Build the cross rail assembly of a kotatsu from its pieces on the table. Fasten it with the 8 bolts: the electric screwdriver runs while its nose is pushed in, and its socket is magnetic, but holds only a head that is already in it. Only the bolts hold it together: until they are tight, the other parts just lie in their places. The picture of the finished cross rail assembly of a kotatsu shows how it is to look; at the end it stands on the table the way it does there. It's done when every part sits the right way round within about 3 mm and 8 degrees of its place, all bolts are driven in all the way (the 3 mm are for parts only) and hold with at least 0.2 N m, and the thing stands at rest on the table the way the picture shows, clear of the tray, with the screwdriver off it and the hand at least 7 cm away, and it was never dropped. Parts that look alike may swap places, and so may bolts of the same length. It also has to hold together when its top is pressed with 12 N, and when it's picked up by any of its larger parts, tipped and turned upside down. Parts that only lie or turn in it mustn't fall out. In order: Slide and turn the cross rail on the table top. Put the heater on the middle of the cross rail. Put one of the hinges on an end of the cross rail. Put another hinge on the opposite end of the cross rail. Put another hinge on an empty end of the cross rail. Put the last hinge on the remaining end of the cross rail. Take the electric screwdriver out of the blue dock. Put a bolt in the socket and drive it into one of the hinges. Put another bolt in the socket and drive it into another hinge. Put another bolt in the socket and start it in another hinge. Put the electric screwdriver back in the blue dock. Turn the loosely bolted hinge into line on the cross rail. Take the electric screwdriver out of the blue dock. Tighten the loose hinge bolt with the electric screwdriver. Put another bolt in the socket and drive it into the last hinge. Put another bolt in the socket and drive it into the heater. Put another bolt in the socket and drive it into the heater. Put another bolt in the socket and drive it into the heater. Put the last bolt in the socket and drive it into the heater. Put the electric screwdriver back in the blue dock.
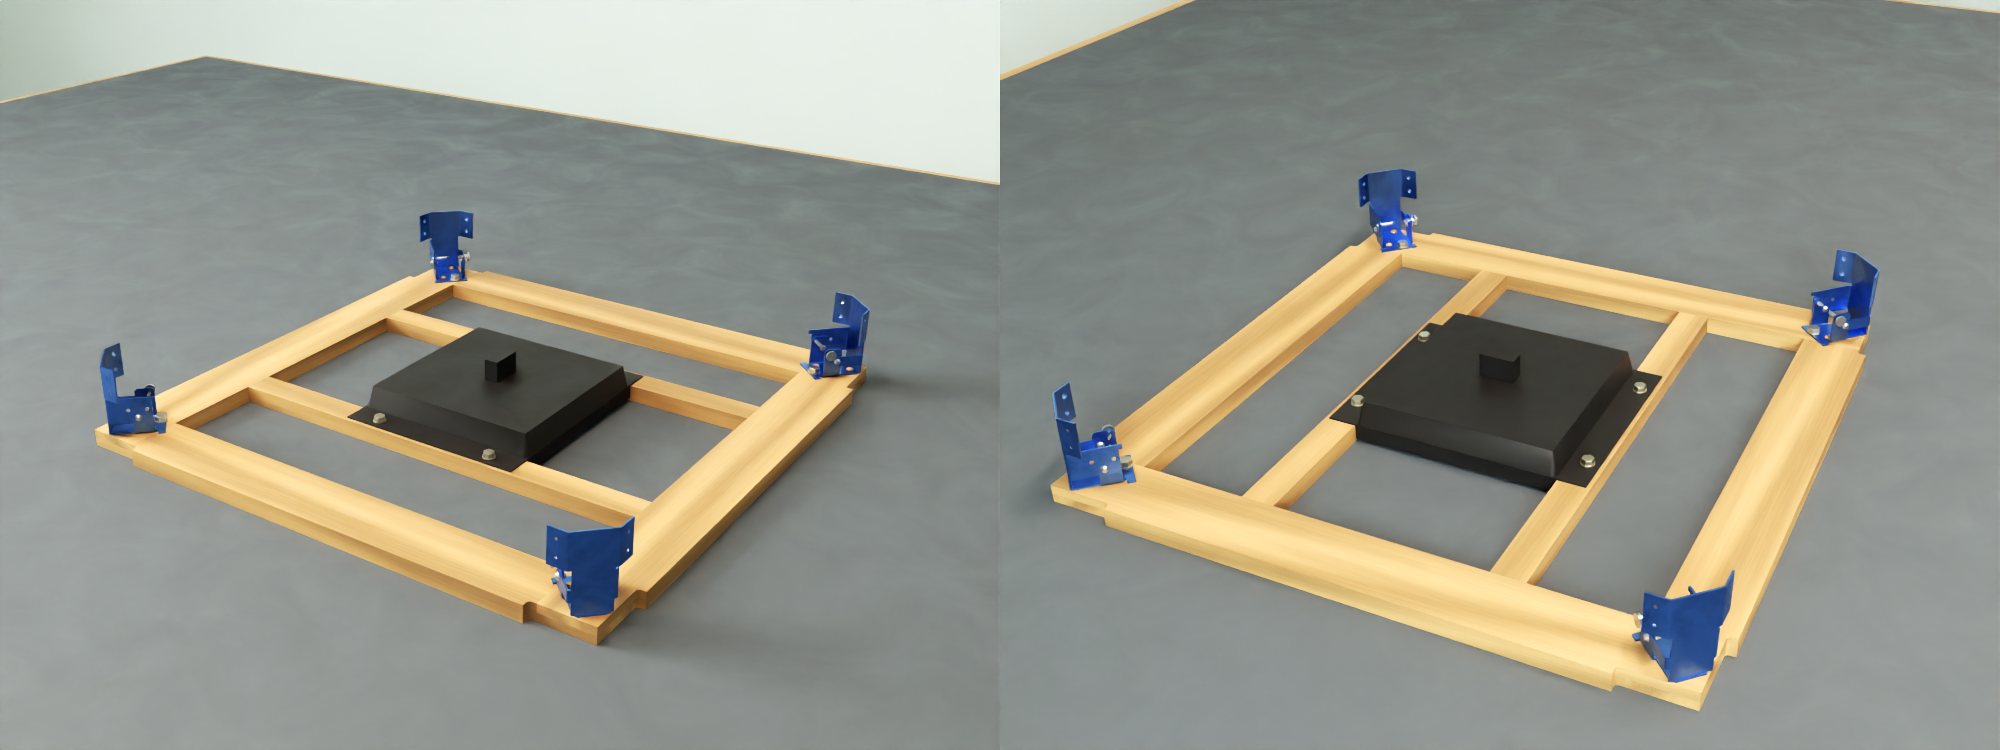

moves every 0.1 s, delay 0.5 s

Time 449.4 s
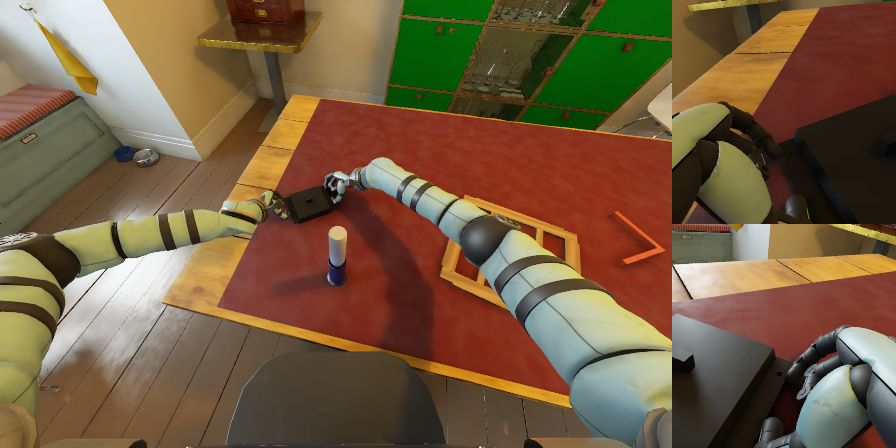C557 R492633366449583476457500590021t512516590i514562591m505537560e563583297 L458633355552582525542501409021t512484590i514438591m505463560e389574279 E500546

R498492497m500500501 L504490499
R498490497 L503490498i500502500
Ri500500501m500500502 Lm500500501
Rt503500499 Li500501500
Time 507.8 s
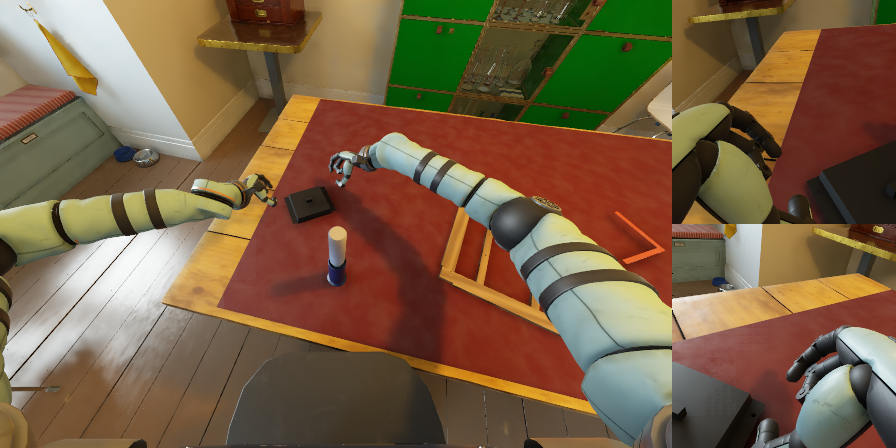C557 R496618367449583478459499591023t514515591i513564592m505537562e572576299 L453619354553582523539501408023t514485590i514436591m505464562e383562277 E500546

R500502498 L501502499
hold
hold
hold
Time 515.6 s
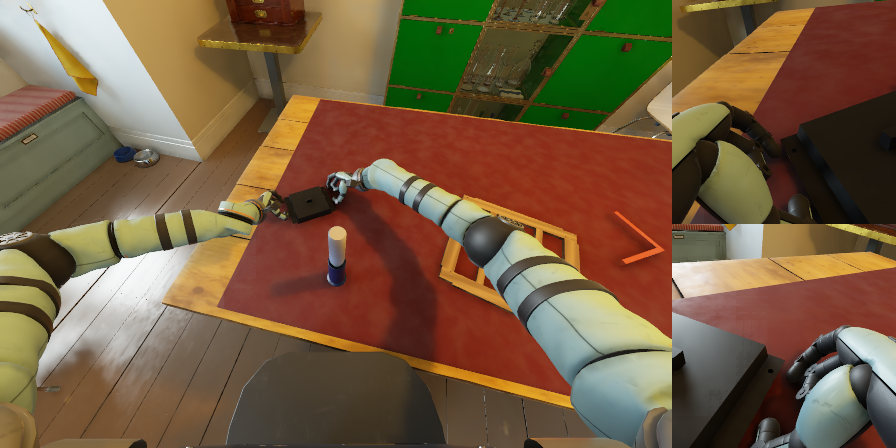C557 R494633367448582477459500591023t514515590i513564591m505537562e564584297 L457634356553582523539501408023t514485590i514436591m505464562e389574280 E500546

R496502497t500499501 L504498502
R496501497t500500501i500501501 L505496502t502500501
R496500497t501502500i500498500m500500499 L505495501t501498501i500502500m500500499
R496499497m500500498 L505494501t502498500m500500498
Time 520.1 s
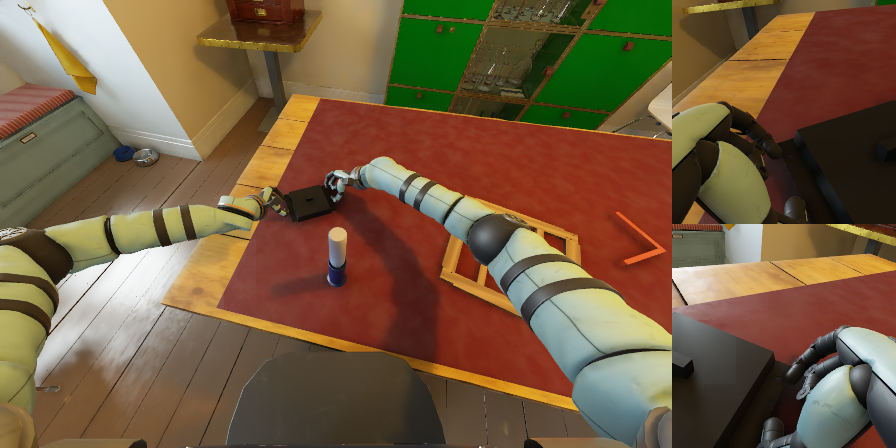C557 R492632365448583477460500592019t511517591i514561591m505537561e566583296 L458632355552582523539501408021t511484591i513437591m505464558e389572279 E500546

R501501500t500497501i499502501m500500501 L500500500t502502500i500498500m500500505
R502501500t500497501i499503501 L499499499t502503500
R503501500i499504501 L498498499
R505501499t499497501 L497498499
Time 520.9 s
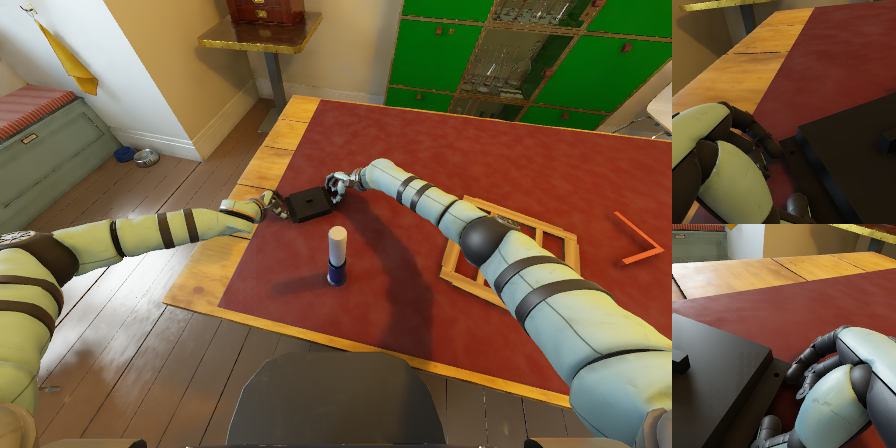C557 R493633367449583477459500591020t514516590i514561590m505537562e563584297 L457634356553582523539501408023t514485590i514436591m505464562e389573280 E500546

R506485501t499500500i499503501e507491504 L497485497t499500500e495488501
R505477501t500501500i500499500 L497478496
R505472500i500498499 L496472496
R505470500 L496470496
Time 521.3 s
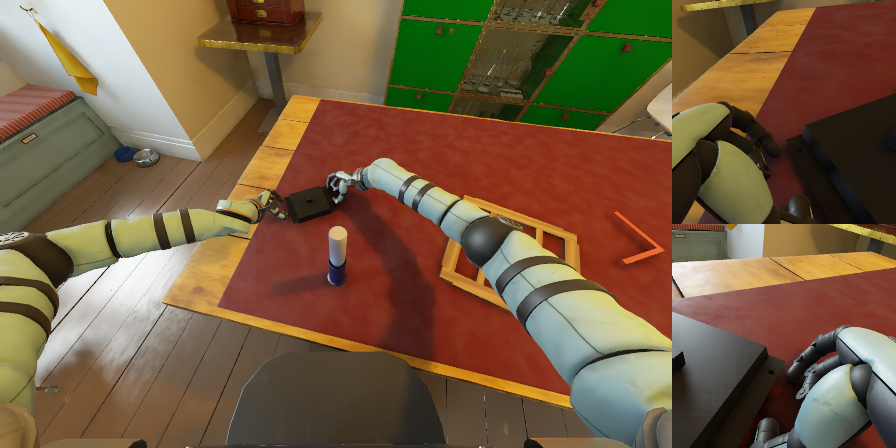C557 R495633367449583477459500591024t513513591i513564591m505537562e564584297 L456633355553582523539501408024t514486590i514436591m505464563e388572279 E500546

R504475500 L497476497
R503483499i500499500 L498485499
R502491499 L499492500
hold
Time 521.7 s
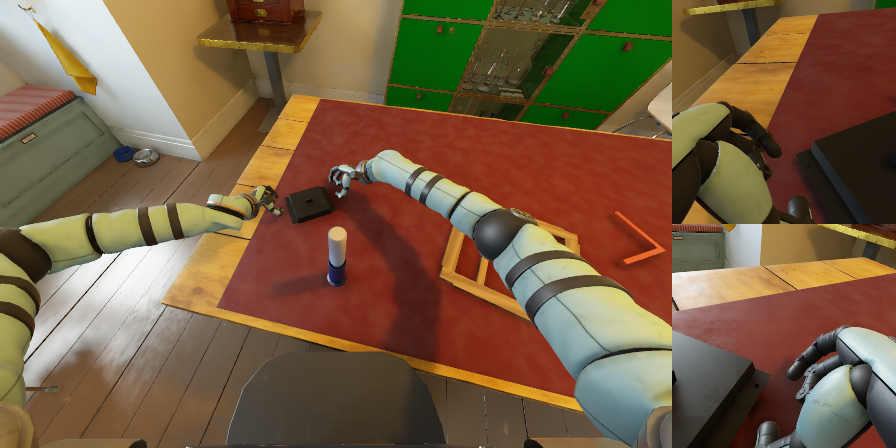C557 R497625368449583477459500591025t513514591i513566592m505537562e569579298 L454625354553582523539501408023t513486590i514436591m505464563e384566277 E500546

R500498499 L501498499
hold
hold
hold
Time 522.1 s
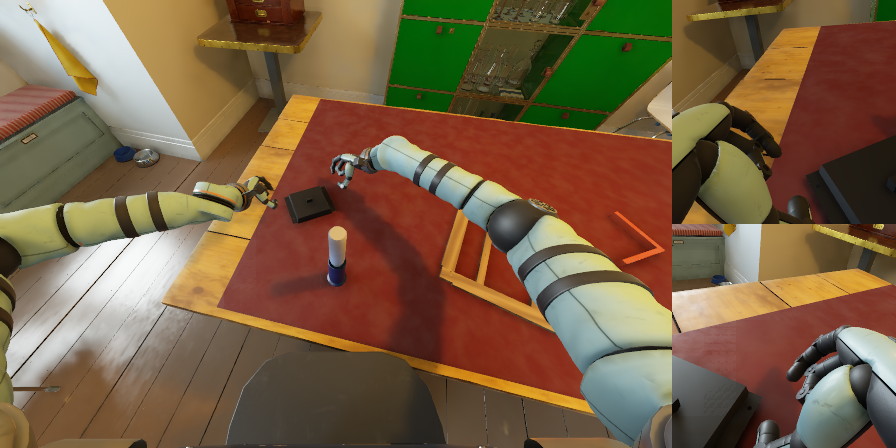C557 R498617368449583477459500591024t513514591i513564592m505537562e572575299 L453618354553582523539501408023t513486590i514436591m505464563e382562277 E500546

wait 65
R501497498 L500498499
R501493498 L500493499
R500489498 L500489499
R498491497 L501492499
R496498496501500501500 L502499499e503498504
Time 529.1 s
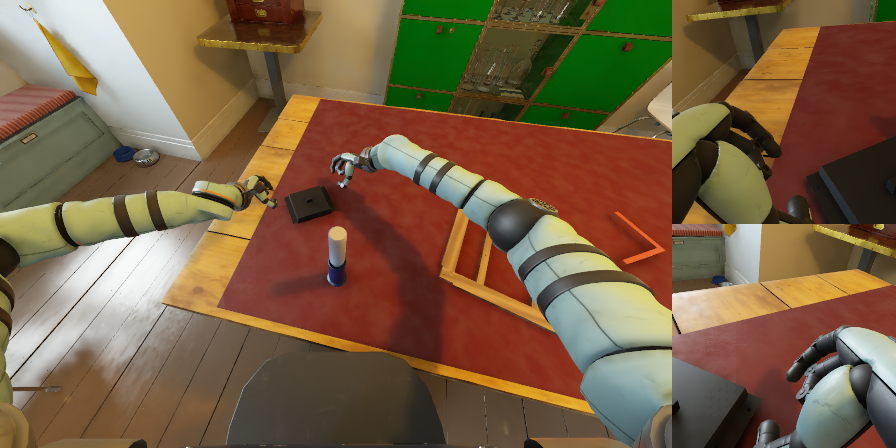C557 R498617368449583477459500591024t513514591i513564592m505537562e572575299 L453618354553582523539501408023t513486590i514436591m505464563e382561277 E500546

R495509496 L504511500500501500500
R495519496 L505521500
R496523496 L505524501
R497523497 L504523501
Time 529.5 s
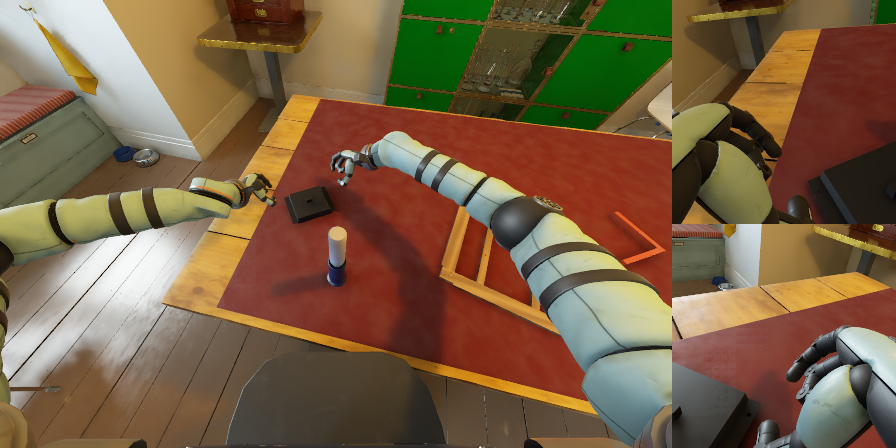C557 R497615368449583477459500591024t513514591i513564592m505537562e573574300 L452615354553582523539501408023t513486590i514436591m505464563e382560277 E500546

R497518498 L503517500
R498511498 L503511499
R500504498 L502505499
R500500498 L501501499
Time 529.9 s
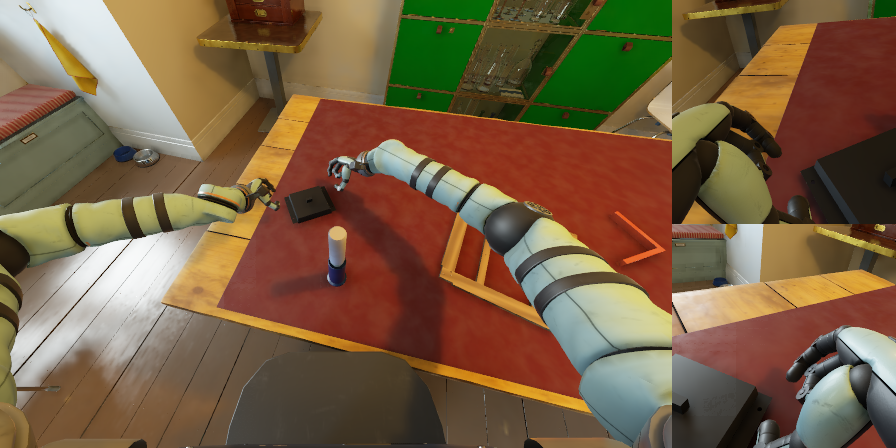C557 R495622367448582477459499591024t513514591i513564592m505537562e570579298 L454624354553582522538501407023t513486590i514436591m505464563e384565278 E500546

hold
hold
hold
hold
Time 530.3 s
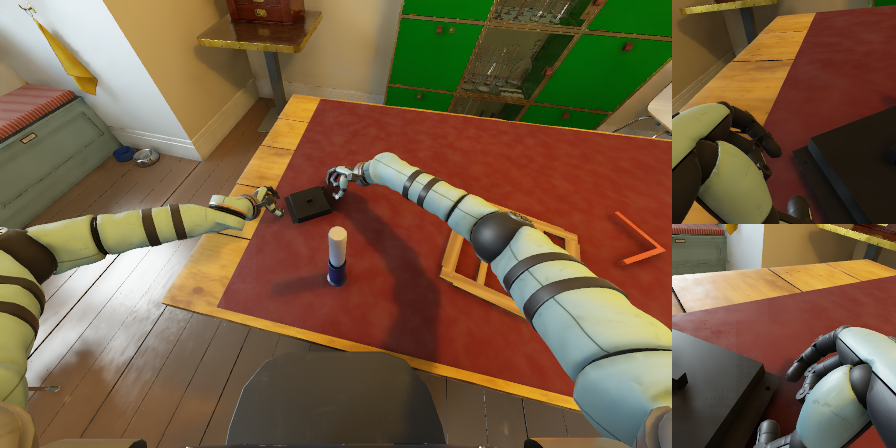C557 R494629366448582477459499591024t513514591i513564592m505537562e567582297 L455630355553582522538501407023t513486590i514436591m505464563e386570278 E500546

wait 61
R501501498500501500500 L501499500
R502506497500501499500 L503502500
R502509497 L504505501
R501508497 L504506501
R500506497 L503505499
R498504498 L502504499e504502502
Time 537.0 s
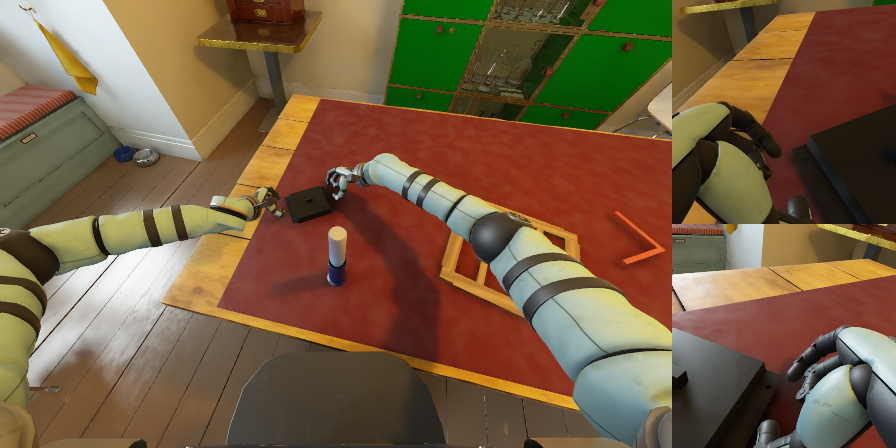C557 R494629366448582478460499592024t513514591i513564592m505537562e567582297 L455630355553582522538501407023t513486590i514436591m505464563e386570278 E500546

R497505497t500501500 L502503500
R496505496 L502501500
R496504496 L503500501
R495504496t500500501 L503499502
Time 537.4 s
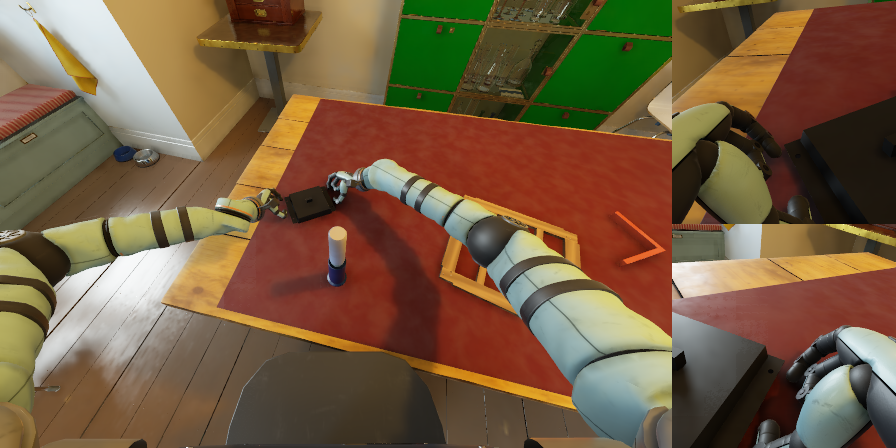C557 R494633366448583478460499592024t513514590i513564591m505537562e566584296 L457633355553582522538501407023t513486590i514436591m505464563e388573279 E500546

R494504496 L503498501
R494504496 L503498501
R496503496 L504498502t502500501
R496502496 L504497502i500500501
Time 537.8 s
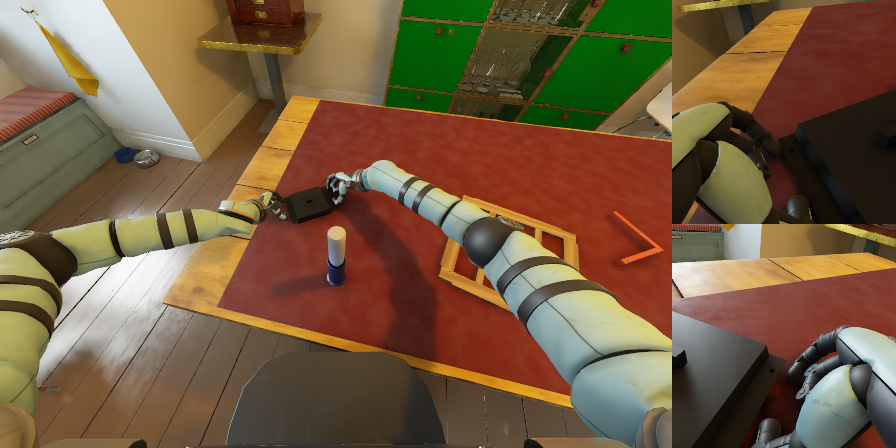C557 R493633366448583478460499592023t513515590i513564591m505537562e564584297 L457635356553582522538501407024t513486590i514436591m505464563e389573280 E500546

R496500497i500500501 L504496501
R497499497t501501501i500498500m500500499 L504495501t502498500i500502500m500500498
Rm500500497 L504494501m500500497
R497498496i500498500 L504494500i500502500
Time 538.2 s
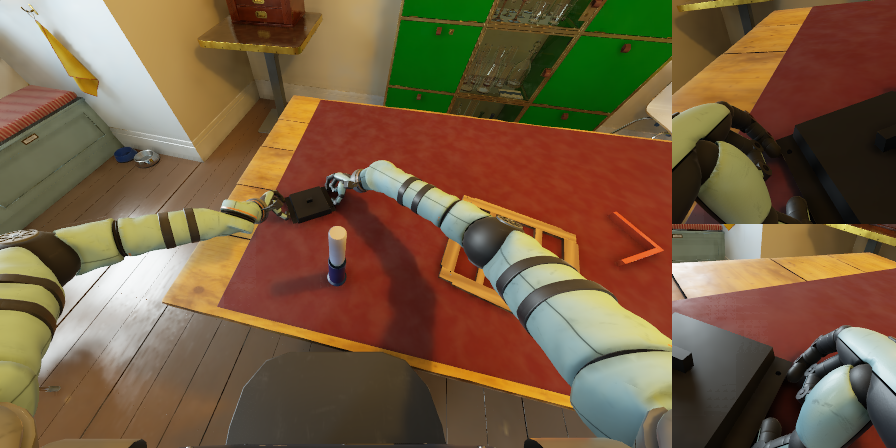C557 R493633366449583478460500592022t513515590i514563591m505537562e564584297 L458634357553582522538501408024t512486590i513436591m505464563e390573281 E500546

R497497496500500500500t501502500i500498500m500500497 L504494500t502498500m500500497
R497496497 L503493500
R497495497t502502500m500500498 L503492500i500502500
R497493496i500498500 L504491499t502497499m500500499
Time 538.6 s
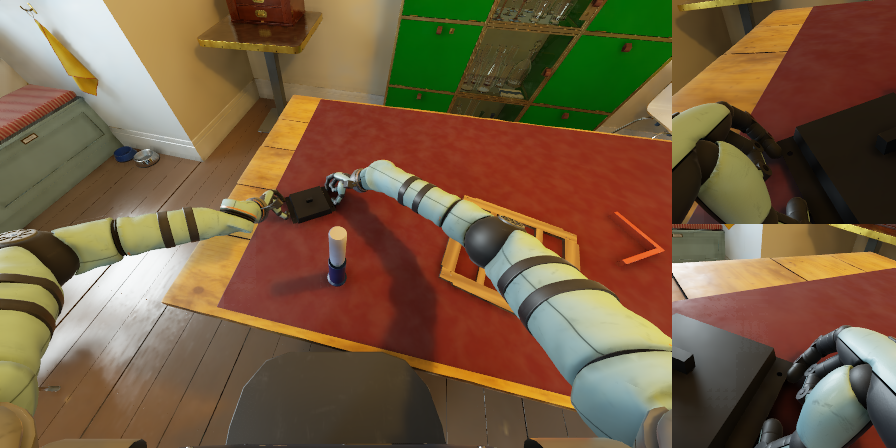C557 R493633365449583478460500592022t512515590i514563591m505537561e565584296 L458634356553582522538501408023t512486591i514437591m505463561e389573280 E500546

R498492496 L504490499
R498491496 L504489499
R498489496m500500501 L503488499i500503499
hold
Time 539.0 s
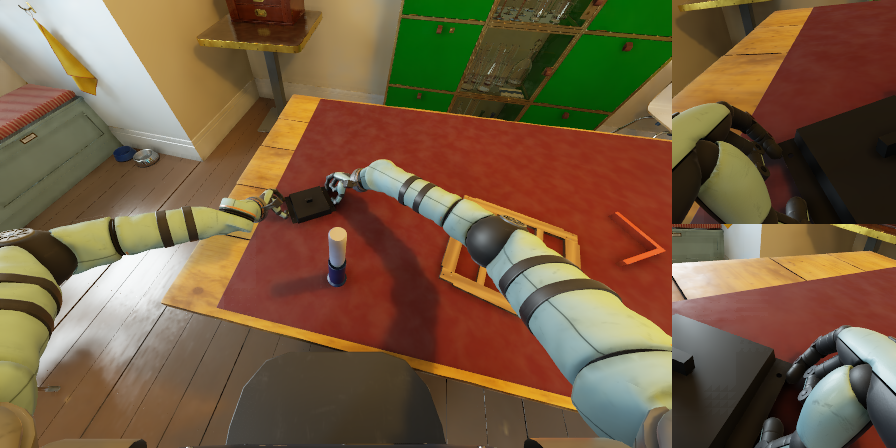C557 R493632365449583478461500592020t512517590i514562591m505537558e566583296 L458633356553582522538500408023t511485591i513437591m505463558e389572279 E500546

Ri500500501m500500502
hold
Rm500500502 L503495499i500502500
hold
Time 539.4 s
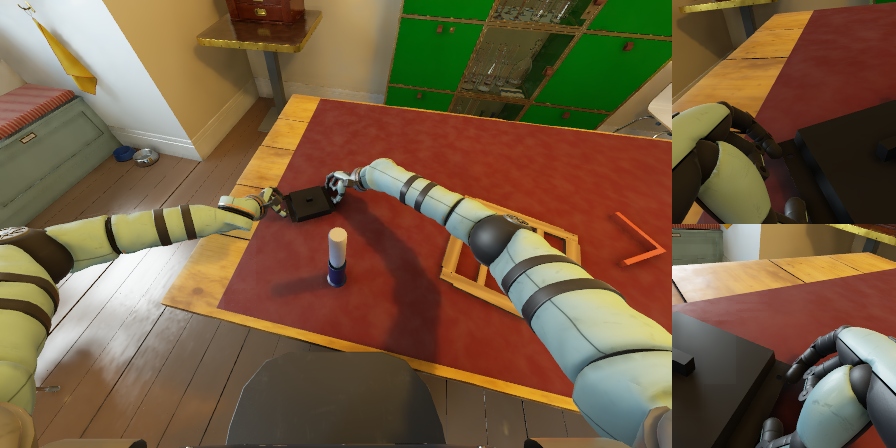C557 R493631365449583478461500592019t511517591i514561591m505537557e567582296 L458631356553582523539501408022t510485591i513437591m505463558e389571279 E500546

Rt503500499
Rm500500501
hold
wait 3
Rt502500499
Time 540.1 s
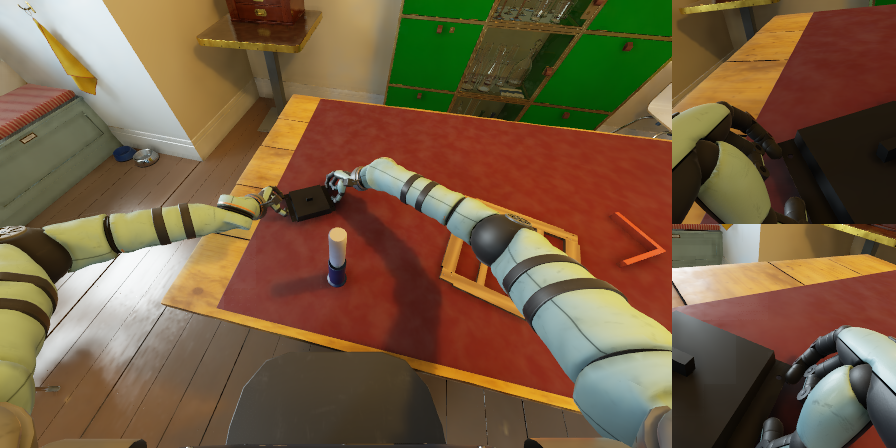C557 R493631365449583478461500592019t511517591i514561591m505536561e567582296 L458630356553582523538501408022t510485591i514437591m505463558e389571279 E500546

Rm500500501
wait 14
Lt503497499i500503500
R497498496 L503500499t503496499i500504499m500500499
R498505497 L502506499m500499498
R498504497 L502505498
R499504497i500501500 L502502498
R500504498 L501500499t502499500i500502500
R500502499t501499501i500502501 L500499500t502501500i500500501m500501503e501498503
R501501500t500498501i499503501m500500501 L499499500t502503500i500497501m500500505
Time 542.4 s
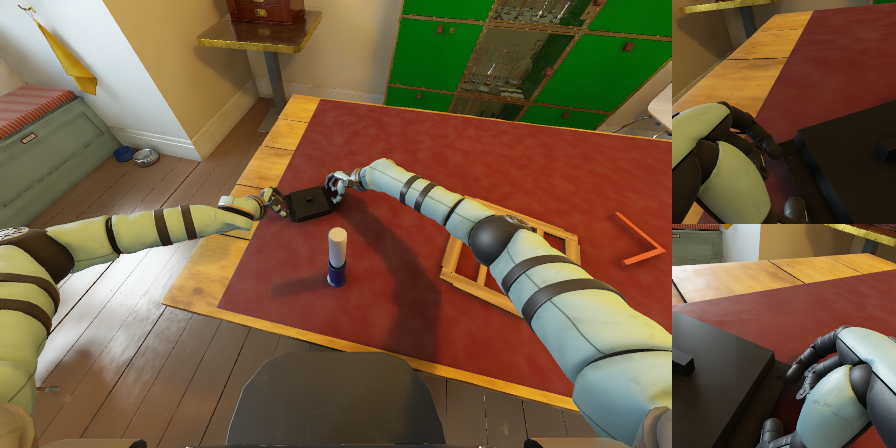C557 R493632365448583478461500592019t512517590i514561591m505536562e566583296 L458633356553582523538501408020t511483590i514438591m505463557e389573279 E500546

R503501500t500497501 L498498499m500500505
R504501499i499504501 L497498499t500503500m500500504
R504501499 L498498499
R505501499t499497501i499505501 L498497498
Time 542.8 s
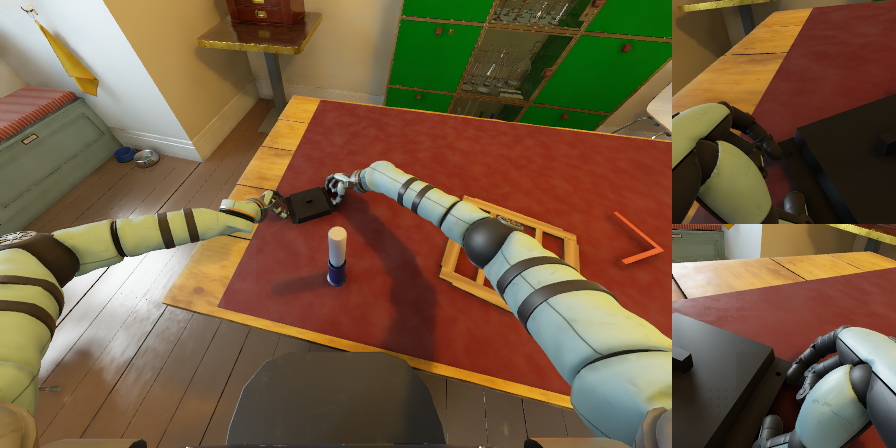C557 R493633366449583478460500592019t514517589i514561591m505536562e564584297 L458634357553582522538501408018t512482590i514439591m505463556e389573280 E500546

R506500500t498498501 L497497498
R507498500t498498501i499505502e501496501 L497495499
R506495500i498504502 L497492499
R506487501t497499500 L497486498
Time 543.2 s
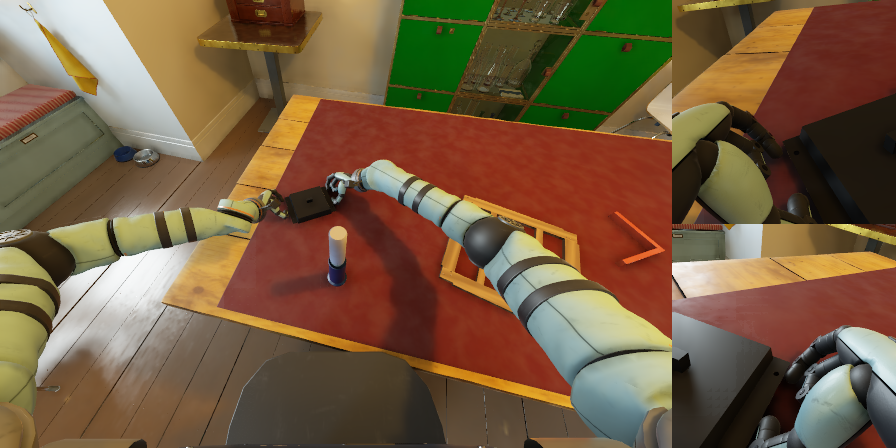C557 R494633366449583478460500592021t515515590i514562591m505536563e565584297 L457634356553582522538501407023t513485590i514436591m505463562e389573280 E500546

R505478501t500500499 L497479497
R505473500t500501499i500498499 L497473497
R505472500t501501500i500497499 L496470498e493479501
R504476500 L497475498
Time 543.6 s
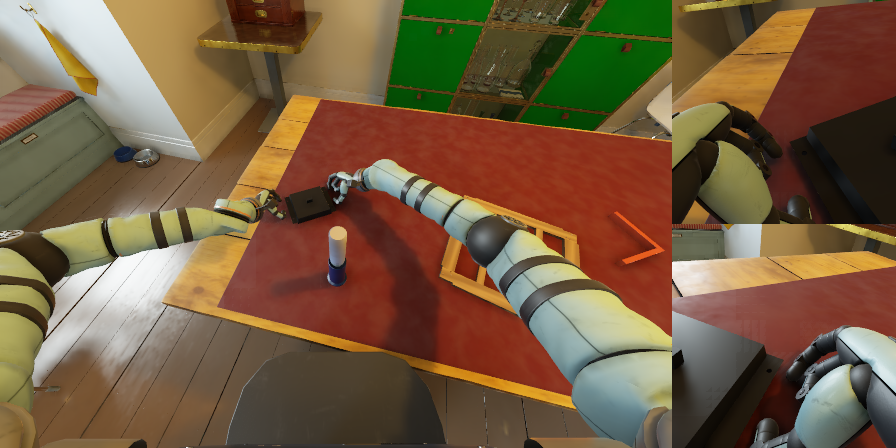C557 R495633367449583478460500592025t513514591i513566592m505536563e566583297 L455633356553582522538501407023t513486590i514436591m505463562e387571279 E500546

R503482499 L498483498
R502489499i500499500 L498490499
hold
hold
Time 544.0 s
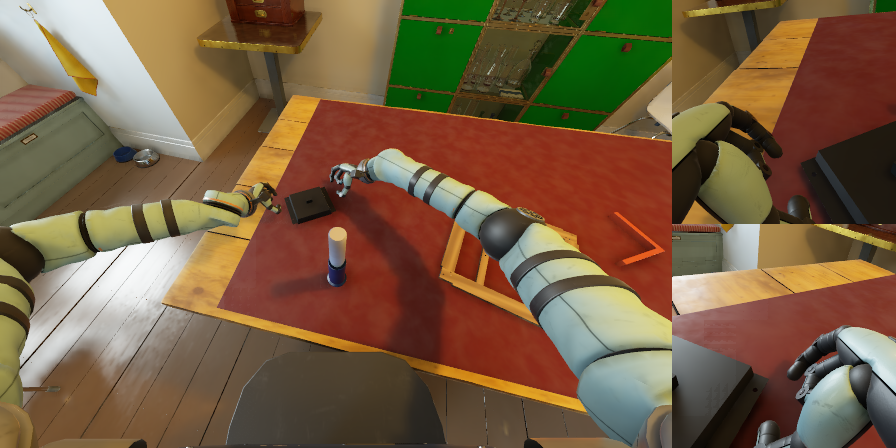C557 R497623367449583478460500592025t513514590i513566592m505536563e571578298 L453622355553582523538501408023t513486590i514436591m505463562e384564278 E500546

hold
hold
hold
hold
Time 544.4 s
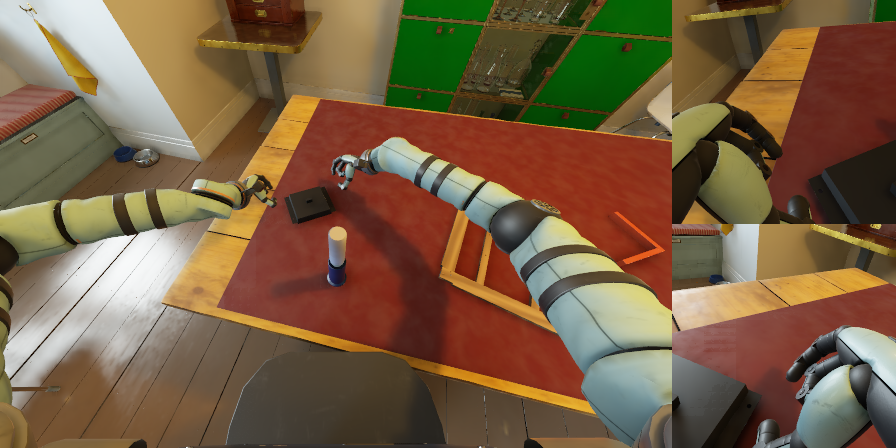C557 R498618368449583478460500592023t513515591i513564592m505536563e573576299 L452618355553582522538501407023t513486590i514436591m505463562e382561277 E500546

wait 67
R500496498 L501496499
R500491499 L501491498
R500489499 L500490498
R498491498 L501495498
R496498497500500501500 L503503497
R496510497 L505515498
R496520497501501501500 L505524500e509516504
R495523496 L505526501
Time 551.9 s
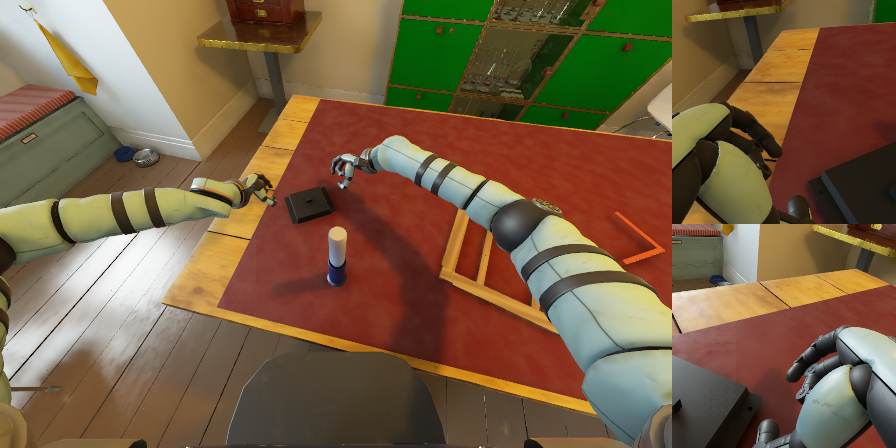C557 R498616368449583478460500592023t513515591i513564592m505536563e574575299 L452616354553582522538501407023t513486590i514436591m505463562e382559277 E500546

R496521496500500500500 L504522500
R497515497 L503516499
R499509498 L502509500
hold
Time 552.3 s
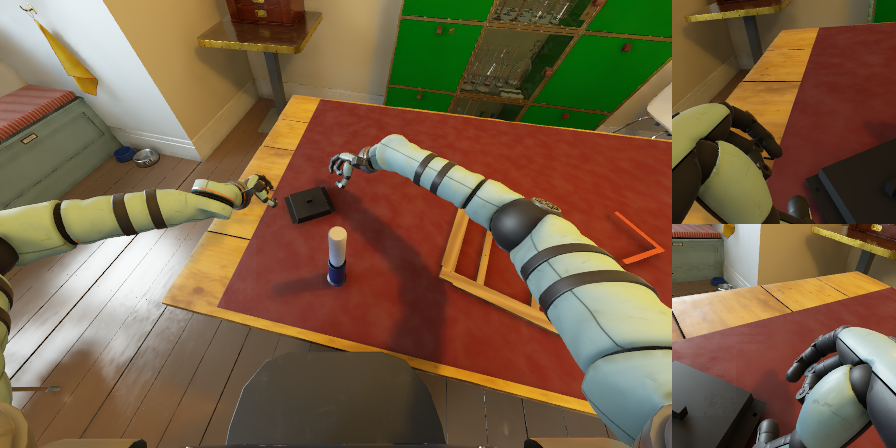C557 R496619367448582478460500592023t513515591i513564592m505536563e571577298 L453620354553582522538501407023t513486590i514436591m505463562e384564278 E500546

L501499499
hold
hold
hold
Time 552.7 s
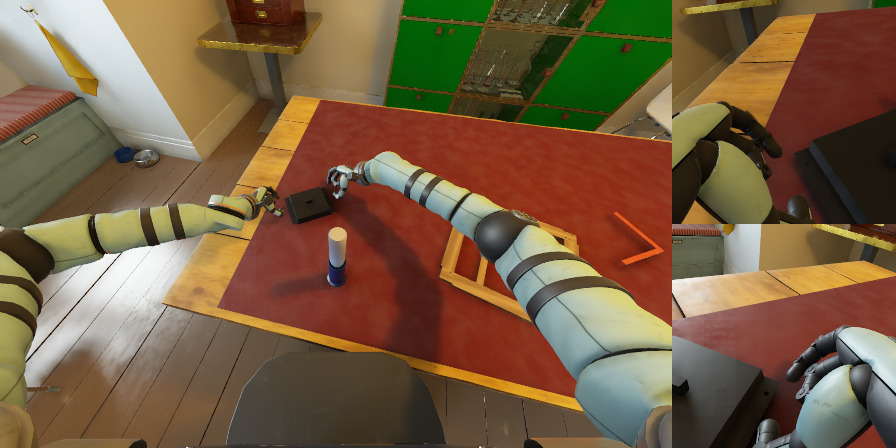C557 R494628366448582478460499592023t513514591i513564592m505536563e568582297 L455630355553582522538501407023t513486590i514436591m505463562e386570278 E500546

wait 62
R501500498 L501499499
R501506497 L502501500501501500500
R501510496500501499500 L503504502
R500509497 L504506501
R499507497 L504506500
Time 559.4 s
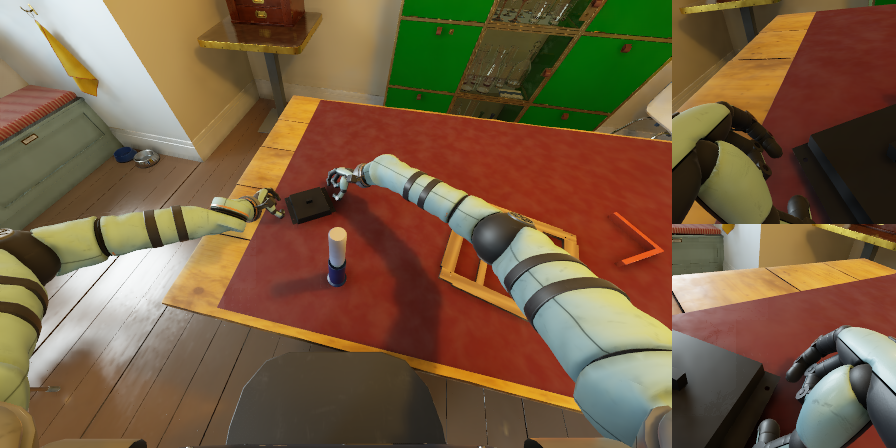C557 R494629366448582478460499592023t513514591i513564592m505536563e568582297 L455631355553582522538501407023t513486590i514436591m505463562e386570278 E500546

R499505497 L502505499
R500504497 L501503499
R498504497 L502501500
R497504496 L503500501
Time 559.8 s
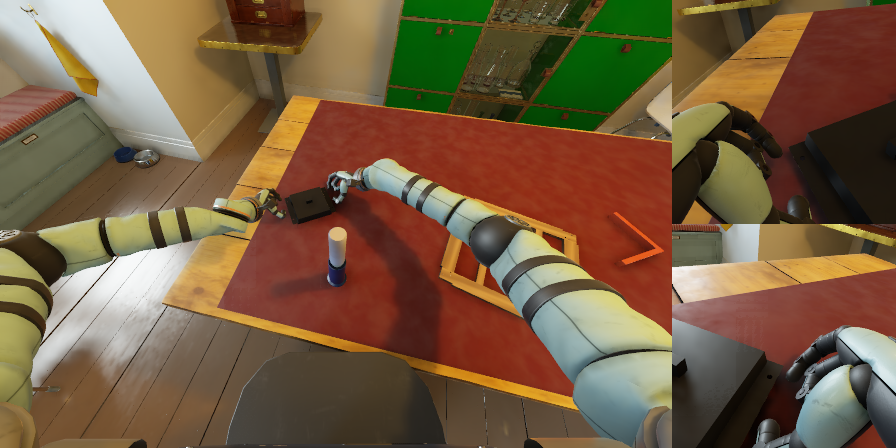C557 R494633366448583478461500592023t513514591i513564592m505536563e567583296 L456633356553582522537501407023t513486590i514436591m505463562e388572279 E500546

R496504496 L504499501
R495504495 L503499501i499499500
R494504495 L502499500
R494504496 L503499500t501500501
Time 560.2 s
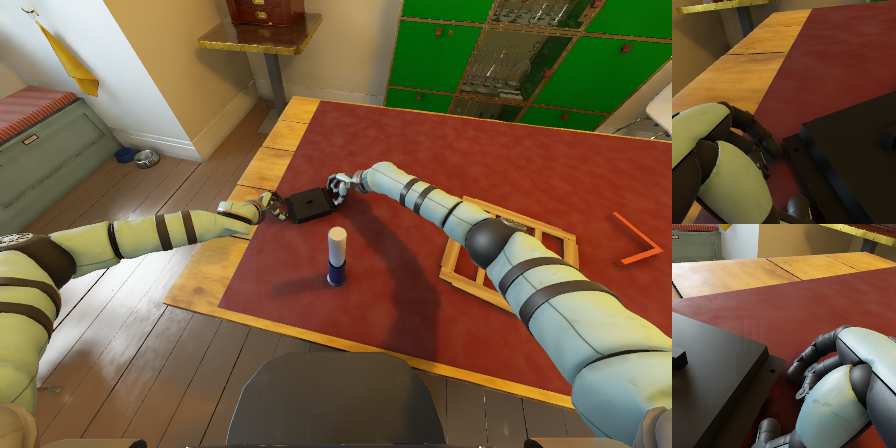C557 R494634366448583479461499592023t513515590i514564591m505536563e565584297 L457635356553582523537502407023t513486590i514436591m505463562e389574279 E500546

R495502496 L503497501
R496501496t501502501i500499501 L503496501t501498501i500502500
R496500497t501501501i500498500m500500499 L503495501t501498500m500500499
R497499497m500500497 L504495500m500500498
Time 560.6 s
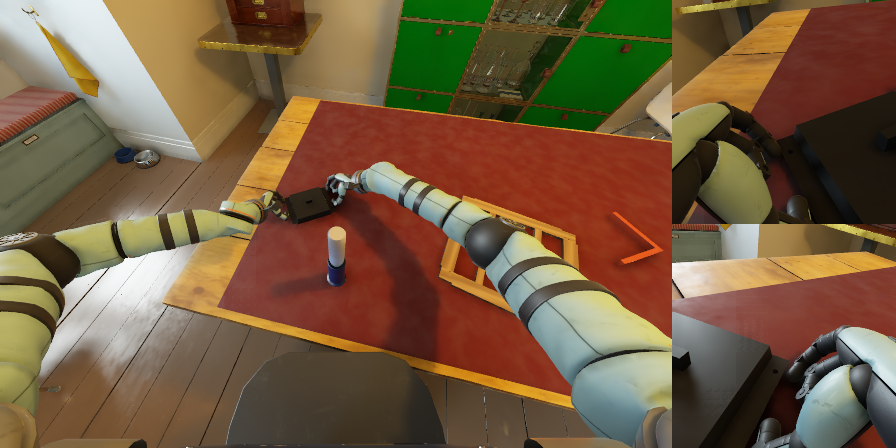C557 R493634366448583479461499592023t513515590i514564591m505536563e565584297 L458635357553582523537502407023t513486590i513436591m505463562e389574280 E500546

R497498497i500498500e498499502 L504495500i500502500m500500497e502496505
Rt501502500i500498500m500500497 L504495499
R497496497m500500498 L504494499t502498500m500500497
R497495497m500500498 L504493500
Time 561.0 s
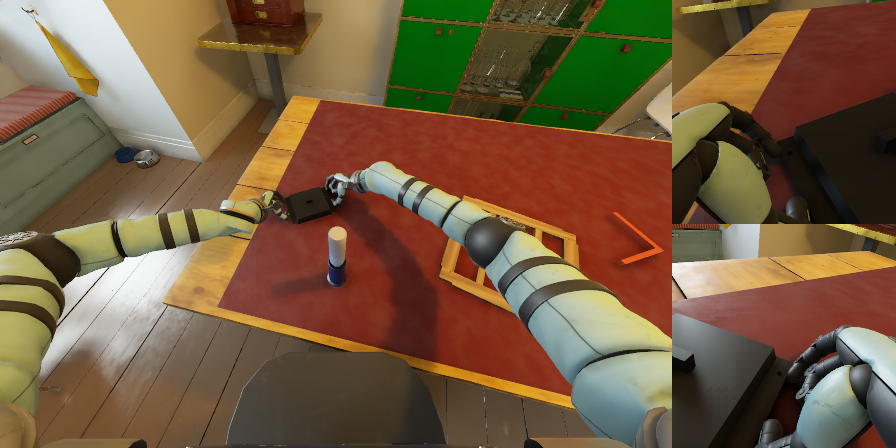C557 R493633365448583478461500592022t512515590i514563591m505536563e565584297 L458634357553582523537501407023t512485591i513437591m505463562e389574280 E500546

R497494497t502502500i500498500 L504491500i500503499
R497493496 L503490499t502498499
R497492496 L503490499
R497489496i500499500 L502489499
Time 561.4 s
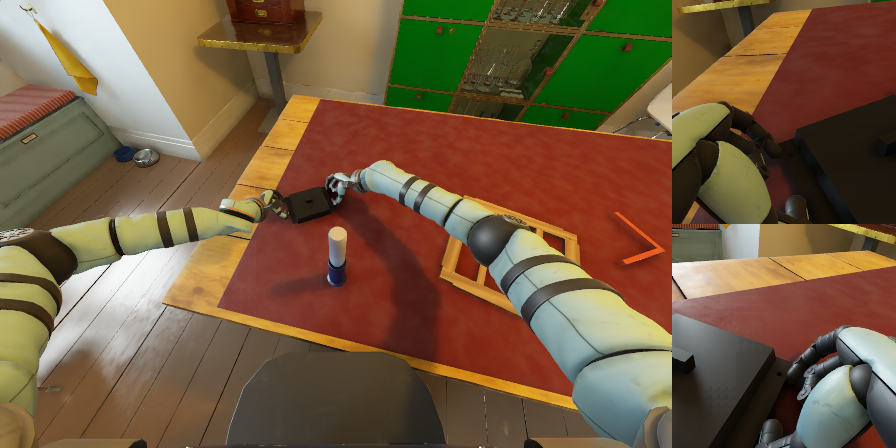C557 R493633365448583478461500592021t512516590i514562591m505537559e566583296 L458633356553582523538501407022t511484591i513437591m505463559e389572280 E500546

Rm500500501 L502490498
R498492497
Ri500500501m500500502
Rt503500499
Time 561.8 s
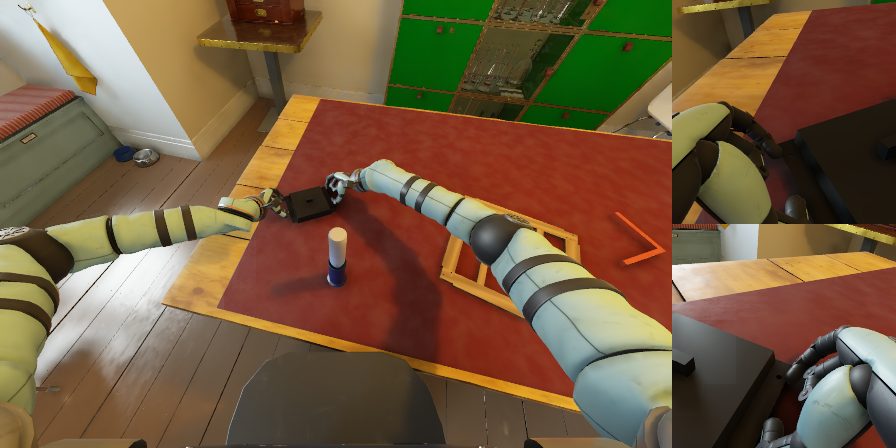C557 R493632364448583479462500592020t511517591i514561591m505537558e567582296 L458632356553582522538501407022t511485591i514437591m505463557e389571279 E500546

Rm500500502 L503495499
hold
Ri500501500
hold
hold
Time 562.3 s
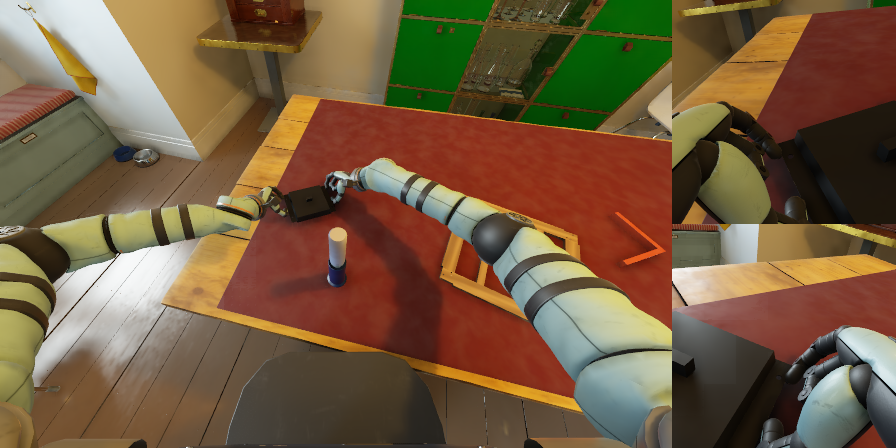C557 R493631364448583479462500592020t511517591i514561591m505536560e568582296 L458631356553582523538502407022t511485591i514437591m505463557e388571279 E500546

Rm500500501
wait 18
R499492497 L503494499
R499491497499499500500 L503493498
R498489497 L503491498500500498500
R498486497500499499500 L503488498
R499483497500499498500 L503486498499501498500
R499481498499499498500 L503485498499501497500
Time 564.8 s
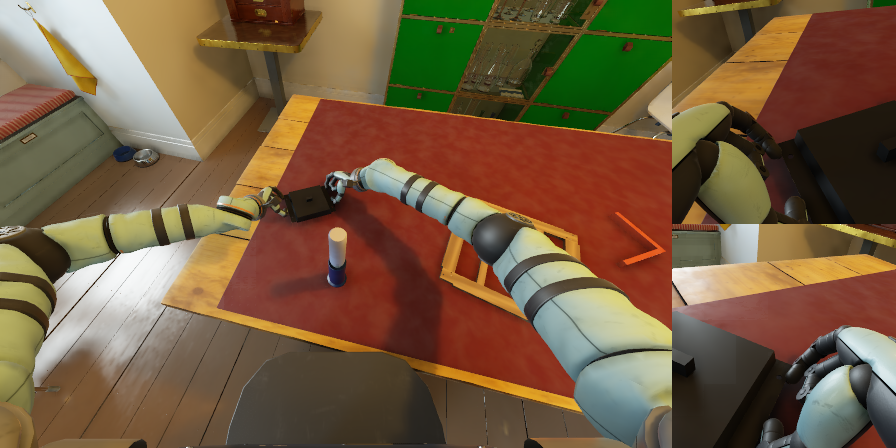C557 R493631364448583479462500592020t511517591i514561590m505536562e568582296 L458631356553582523538502407022t511485591i514437591m505463557e388571279 E500546

R499479498499499497500 L503483499499500497500i500502500
R500479499499499497500 L504482500499500497500
R503484500499500498500 L508486502500502498500
R507489501 L511491504
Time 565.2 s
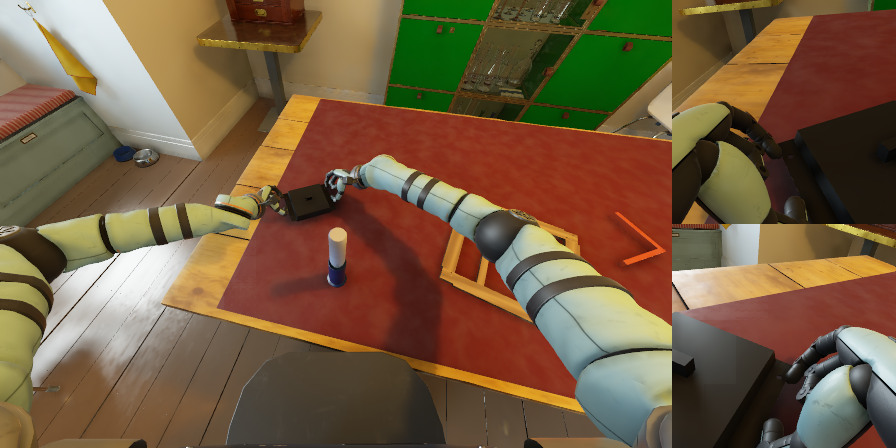C557 R493628364450584478461501592020t511517591i514561590m505536562e569580297 L458628355554581523538500407022t511485591i514438591m505463557e388569279 E500546

R508493501500501500500 L512493505500502499500
R506494501 L511494504
R503494500 L508494502
R501494498 L506494500500502500500
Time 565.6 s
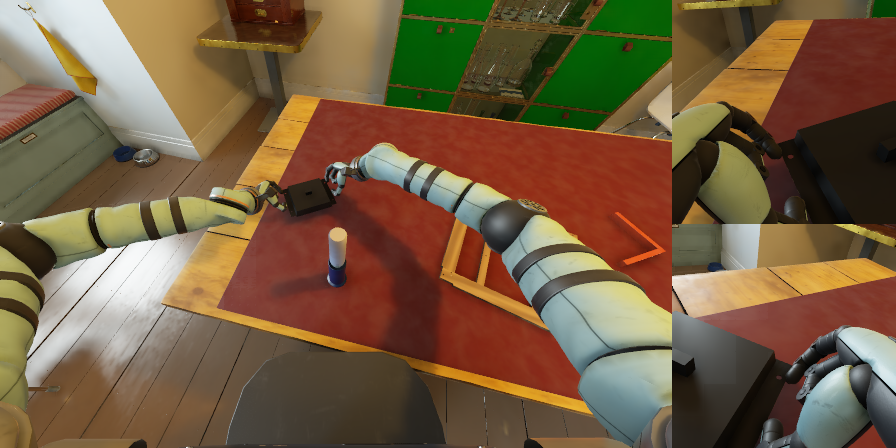C557 R494622365453585477461504592020t511517591i514561590m505536562e570575299 L459624356557579522538498407022t511484591i514437591m505463557e387567279 E500546

R500494497500500500500
hold
hold
hold
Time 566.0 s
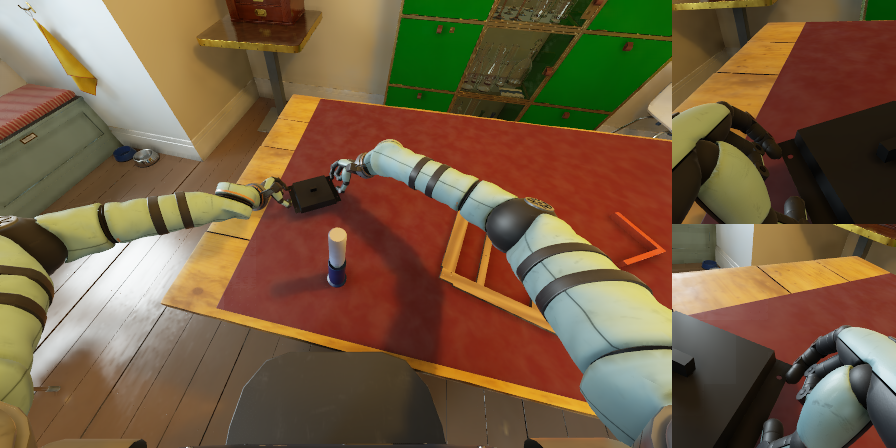C557 R497622367453585478463504593020t511517591i514561590m505536562e571575299 L462623358558579521537498407021t510484591i514437591m505463557e389568281 E500546

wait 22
R500493498 L501495498t503497499i500503500
R503493499 L498495497m500500499e500496502
R506493500 L495494496
R509491500 L492491495
R508490500m500500501 L493490495500500500500t501501500i500498500m500500505
R500499499 L501499500
